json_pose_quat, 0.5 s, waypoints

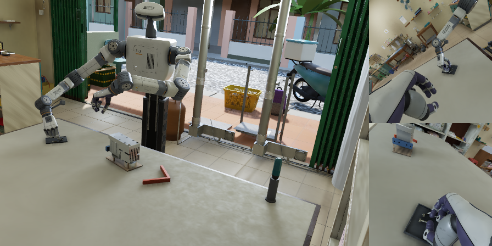R 527 -355 15, -17 22 -96, 78 62 0, 0, tips 18 36 105, 18 59 107, 6 44 71, -10 40 63, -21 39 56. L 603 -47 257, 0 -19 -98, -1 98 -19, 16, tips 15 -32 124, 24 -62 125, 6 -62 125, -10 -40 66, -21 -39 59. Base. Camera 2001 729 778, -92 -22 -34, -26 96 9
{"right": {"position": [0.527, -0.355, 0.015], "rotation": [0.127, -0.429, -0.892, -0.062], "gripper": 0.000, "thumb": [0.018, 0.036, 0.105], "index": [0.018, 0.059, 0.107], "middle": [0.006, 0.044, 0.071], "ring": [-0.010, 0.040, 0.063], "little": [-0.021, 0.039, 0.056]}, "left": {"position": [0.603, -0.047, 0.257], "rotation": [0.002, 0.003, -0.996, 0.094], "gripper": 0.016, "thumb": [0.015, -0.032, 0.124], "index": [0.024, -0.062, 0.125], "middle": [0.006, -0.062, 0.125], "ring": [-0.010, -0.040, 0.066], "little": [-0.021, -0.039, 0.059]}, "base": [0.000, 0.000, 0.000]}

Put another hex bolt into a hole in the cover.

{"right": {"position": [0.528, -0.356, 0.001], "rotation": [0.126, -0.429, -0.892, -0.061], "gripper": 0.004, "thumb": [0.017, 0.033, 0.107], "index": [0.018, 0.061, 0.108], "middle": [0.006, 0.044, 0.073], "ring": [-0.010, 0.040, 0.066], "little": [-0.021, 0.039, 0.060]}, "left": {"thumb": [0.015, -0.031, 0.124]}}
